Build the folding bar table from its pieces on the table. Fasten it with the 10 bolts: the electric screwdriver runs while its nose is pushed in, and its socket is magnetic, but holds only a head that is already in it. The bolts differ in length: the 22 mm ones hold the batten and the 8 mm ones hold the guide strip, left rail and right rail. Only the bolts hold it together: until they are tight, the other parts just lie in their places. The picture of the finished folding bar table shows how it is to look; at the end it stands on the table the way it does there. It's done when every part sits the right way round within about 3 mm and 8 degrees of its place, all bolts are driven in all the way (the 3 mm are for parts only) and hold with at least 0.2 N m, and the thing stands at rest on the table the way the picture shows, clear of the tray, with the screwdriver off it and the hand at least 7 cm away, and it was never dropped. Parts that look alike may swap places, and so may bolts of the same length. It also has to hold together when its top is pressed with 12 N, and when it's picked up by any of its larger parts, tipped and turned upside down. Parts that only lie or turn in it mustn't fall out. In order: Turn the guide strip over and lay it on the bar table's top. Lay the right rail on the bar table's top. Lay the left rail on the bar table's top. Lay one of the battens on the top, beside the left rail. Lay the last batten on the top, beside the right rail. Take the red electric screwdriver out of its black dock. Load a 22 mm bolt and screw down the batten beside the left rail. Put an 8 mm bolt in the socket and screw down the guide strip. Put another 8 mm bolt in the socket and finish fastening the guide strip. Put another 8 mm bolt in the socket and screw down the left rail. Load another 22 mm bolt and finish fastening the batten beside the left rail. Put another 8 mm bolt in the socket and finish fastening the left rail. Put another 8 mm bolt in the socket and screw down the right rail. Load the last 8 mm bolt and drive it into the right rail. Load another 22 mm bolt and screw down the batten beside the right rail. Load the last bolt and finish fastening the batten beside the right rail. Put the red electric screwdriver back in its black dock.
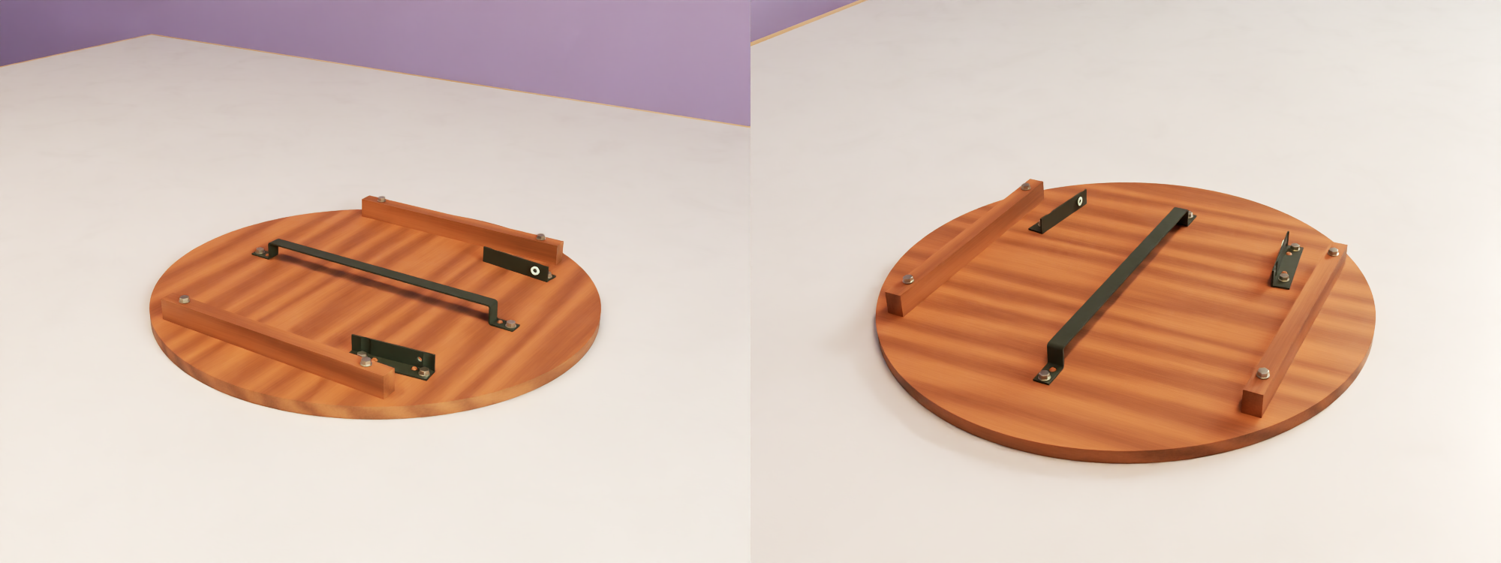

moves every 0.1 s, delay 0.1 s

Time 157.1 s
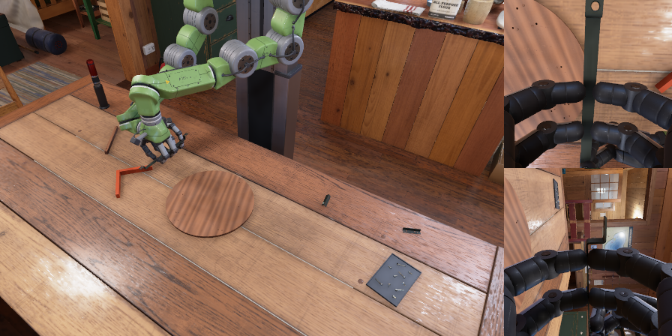C543 R438697488582499443500400501000t518493631i518507632m482507632r482493632e431659574 L424696472499600500417500556005t518511630i518490630m482489630r482510630e490629513

Rt500502497i500495496m500495496r500506495
hold
Rt500502499r500505497
Rm500496498
R501499501500500500500
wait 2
R501499500500500500500t500504498i500492496m500492496r500508495 L501500500i500503498
Rt500507495i500488492m500488492r500513491
